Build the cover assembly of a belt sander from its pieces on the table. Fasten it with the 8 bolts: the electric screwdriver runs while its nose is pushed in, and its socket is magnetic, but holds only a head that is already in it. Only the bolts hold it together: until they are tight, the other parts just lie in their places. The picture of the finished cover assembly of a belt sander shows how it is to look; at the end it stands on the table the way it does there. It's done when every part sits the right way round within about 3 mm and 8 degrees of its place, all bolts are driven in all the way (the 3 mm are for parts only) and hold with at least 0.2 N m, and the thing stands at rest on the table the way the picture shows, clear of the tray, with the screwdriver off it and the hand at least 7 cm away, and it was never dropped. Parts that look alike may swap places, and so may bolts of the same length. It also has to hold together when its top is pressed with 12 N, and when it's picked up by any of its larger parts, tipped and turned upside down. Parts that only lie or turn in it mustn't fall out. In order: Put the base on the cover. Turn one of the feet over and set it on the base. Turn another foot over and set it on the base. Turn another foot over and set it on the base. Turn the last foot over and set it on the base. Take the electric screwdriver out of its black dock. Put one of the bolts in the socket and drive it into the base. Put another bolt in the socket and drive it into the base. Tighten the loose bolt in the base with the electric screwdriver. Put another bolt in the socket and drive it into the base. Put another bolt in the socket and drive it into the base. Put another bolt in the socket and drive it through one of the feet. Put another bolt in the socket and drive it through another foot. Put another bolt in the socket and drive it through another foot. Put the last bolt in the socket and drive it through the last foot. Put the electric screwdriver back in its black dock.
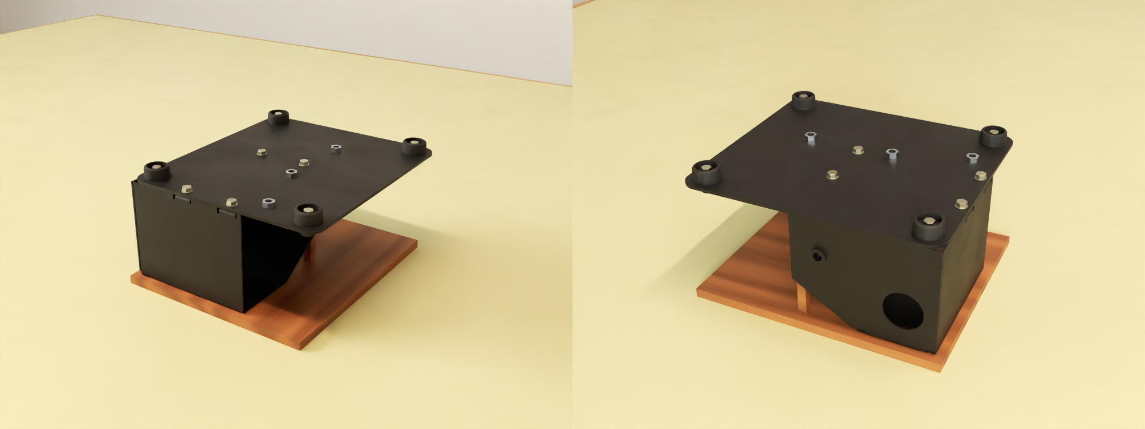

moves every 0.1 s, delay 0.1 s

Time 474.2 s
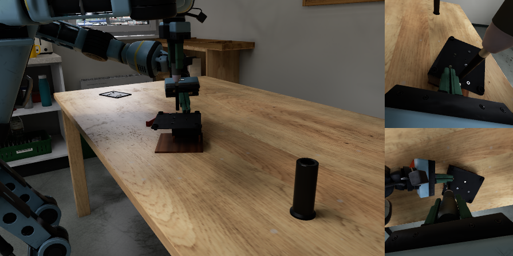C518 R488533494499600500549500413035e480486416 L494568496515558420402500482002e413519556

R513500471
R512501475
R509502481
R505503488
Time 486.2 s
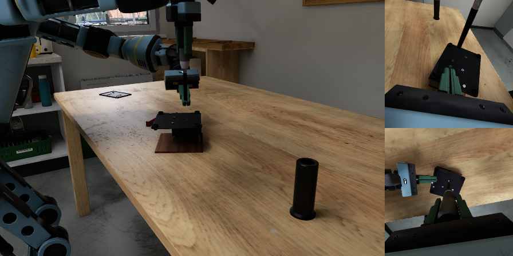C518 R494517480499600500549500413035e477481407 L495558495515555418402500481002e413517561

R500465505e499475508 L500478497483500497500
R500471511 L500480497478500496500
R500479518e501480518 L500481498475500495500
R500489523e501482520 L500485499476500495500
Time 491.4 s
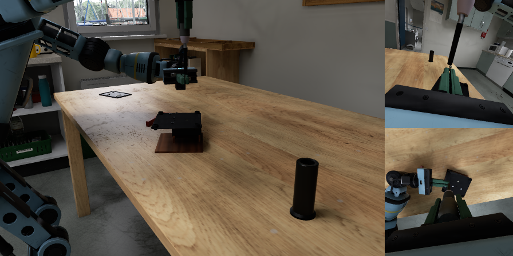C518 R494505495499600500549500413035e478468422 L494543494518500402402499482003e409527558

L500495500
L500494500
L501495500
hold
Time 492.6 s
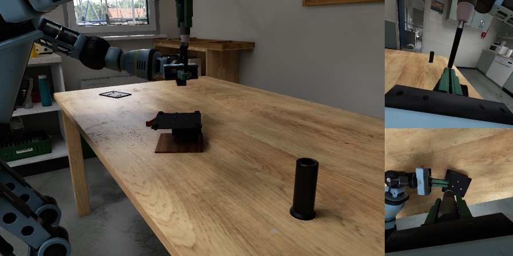C518 R495504495500600500549500413035e478468422 L495540495518501402402499482003e409526558

hold
L499498500
hold
L499499500
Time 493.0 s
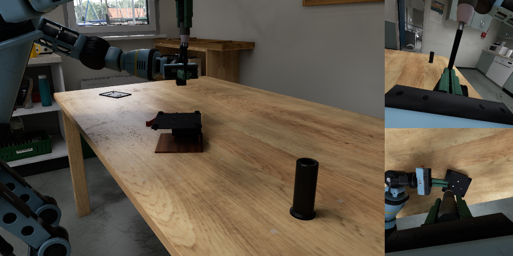C518 R494504495499600500549501413035e478468422 L494539495518500402402499482003e409526558

L500498499
hold
L500499499
L500501500
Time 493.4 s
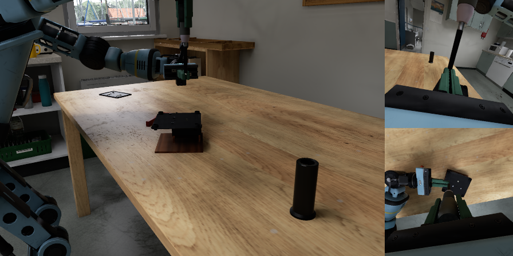C518 R495504495499600500549500413035e478468422 L495540495518500402402499482003e409526558

L500502501
L500502501
hold
hold
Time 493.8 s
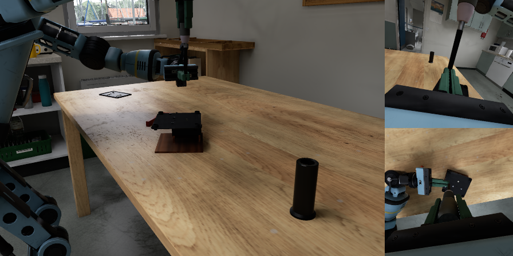C518 R495505495499600500549501413035e478468422 L495540495518500402402499482003e409526557

hold
hold
L500500500
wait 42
L500500500500500499490
hold
L500501500500500500515
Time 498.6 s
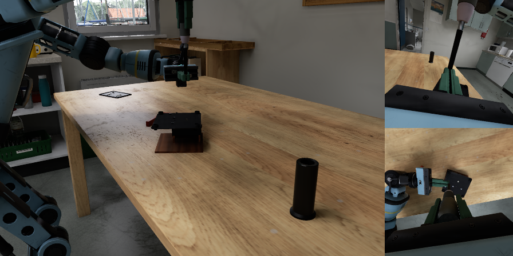C518 R495505495499600500549501413035e478468422 L495540495518500402402500482001e409526557

L500501500500500500513
hold
hold
hold
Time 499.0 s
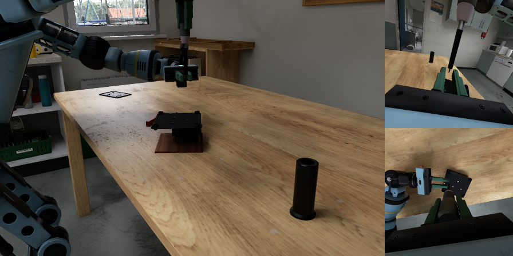C518 R495505495499600500549500413035e478468422 L495541495518500402402500482017e410526557

hold
hold
L499501502
L498501506
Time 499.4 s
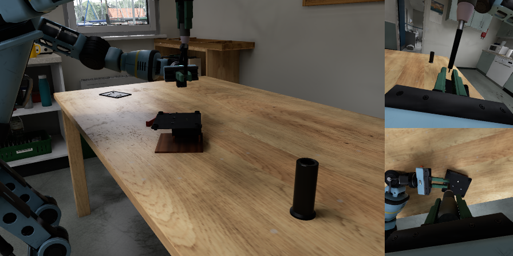C518 R495505495499600500549500413035e478468422 L495541495518500402402500482014e409526557

R500500501 L497500514500500501500
R500502502 L495500523500500502500
R500508504 L491501532501500505500
R500516505 L487503540502500510496
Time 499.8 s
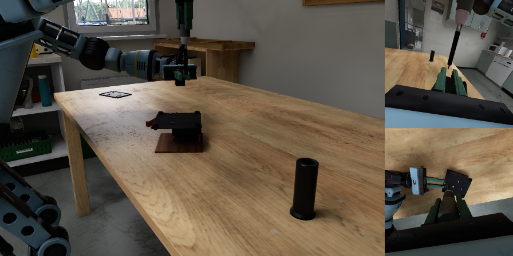C518 R495506496499600500549500413035e479469423 L492541504518501402402496482014e406527565

R500527506 L482506544503499518500
R500536506 L477508545505498525500
R499539505 L474510545506497530500
R499536503 L473510545506495532500
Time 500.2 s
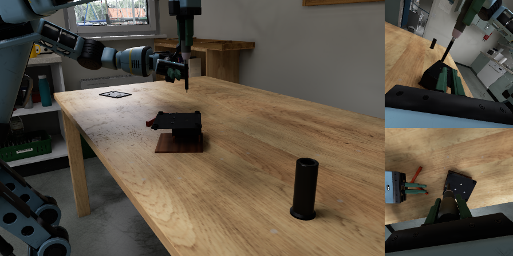C518 R495521499499600500549500413035e480476424 L483544524519515403409464477010e396528585

R499529502e501510500 L473511545506493533500
R500521502 L473512545506492534500
R500513502 L473511545506491533500
R500509501 L472513546506490532500
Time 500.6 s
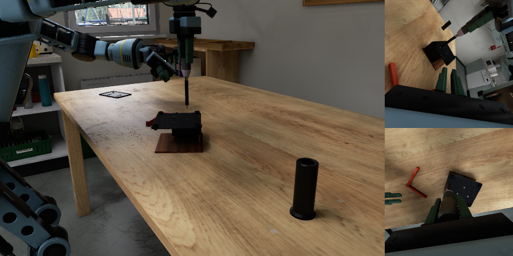C518 R495531500499600500549500413035e480480424 L471550544518534408441428462010e385522601

R500503500 L472510546507488531500e476479531
L472511545507486531500
L473511545507485531500
L473510546507484530500
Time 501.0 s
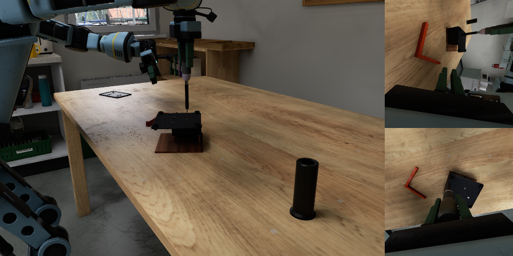C518 R495532500499600500549500413035e481480424 L459554564517551416489416447010e374513613

L472511546507482529500
L472511546508481527500
L472511546508480526500
L473510547508479526500e481481511
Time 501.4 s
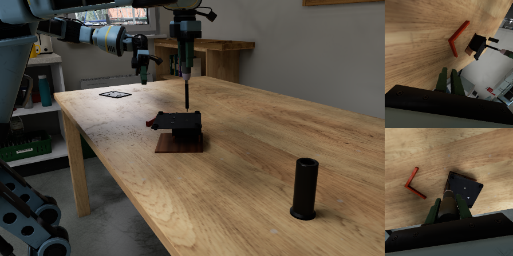C518 R495532500499600500549500413035e481480424 L447559584515567427539429442010e364506620

L473510547508477525500
L473510546508476523500
L472510546509475522500
L473510547509474522500
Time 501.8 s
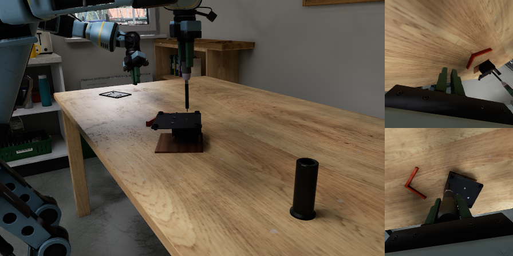C518 R495532500499600500549500413035e481481424 L435564605512580442579457457010e355499624

L473510547509474520500
L472510546510473518500
L472509546510472517500e486489503
L472510546510471516500
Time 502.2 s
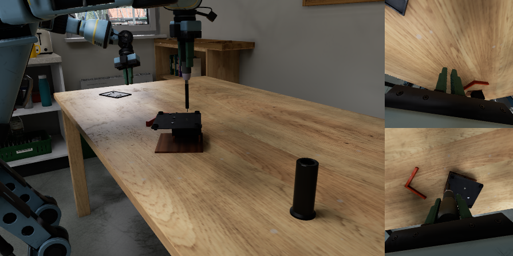C518 R495532500499600500549500413035e481480424 L423568625508590458599487491010e349495625

L473509547510470514500
L472510547511470513500
L473509547511469511500
L474510546511469510500
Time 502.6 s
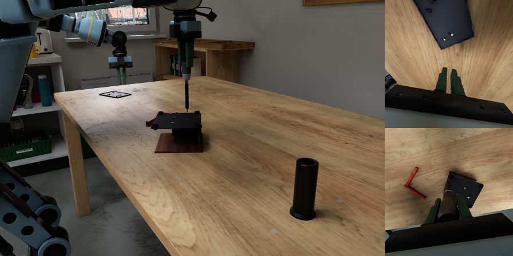C518 R495532500499600500549500413035e481480424 L411572646505597476593504536010e344493626

L473510546511469508500
L473510545511470507500
L476512540510473505500e498499500
L482514531509479503500
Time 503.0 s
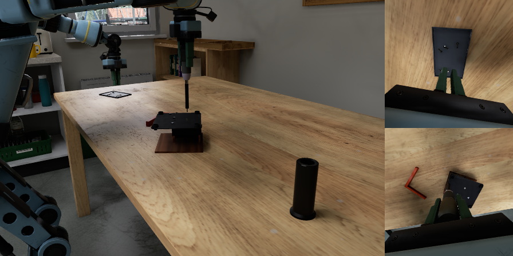C518 R495532500499600500549500413035e481480424 L399577665502600493567504574010e342493626

L489515521506486502500
L494516511503493501500
L497515504
L499510501501499500500
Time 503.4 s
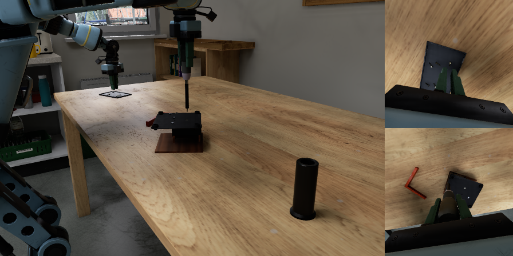C518 R495532500499600500549500413035e481481424 L396584672500600499557501582010e344496626

L500505500
hold
hold
hold
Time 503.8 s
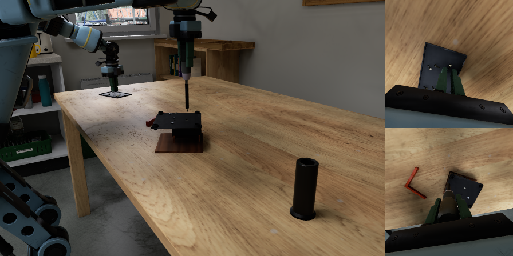C518 R495532500499600500549500413035e481481424 L396585672500600500556500583010e344497626

hold
hold
hold
hold
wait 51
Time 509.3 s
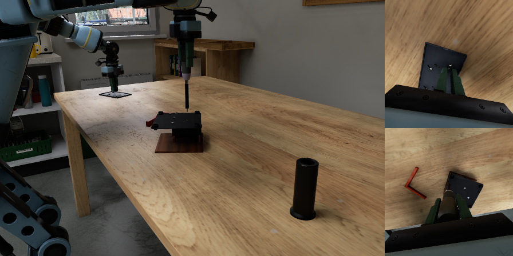C518 R495532500499600500549500413035e481481424 L396585672500600500556500583010e344497626

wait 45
L500501500
L501503499
R500500500 L501505499
R501501500 L500506499
L500506500
